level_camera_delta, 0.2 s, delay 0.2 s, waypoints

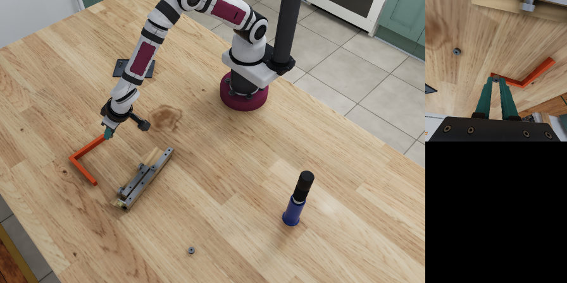R -318 866 680, -40 90 19, -44 -1 -90, 16. Camera 940, 0 80 60, 100 0 0

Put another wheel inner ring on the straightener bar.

R535500463500499499493
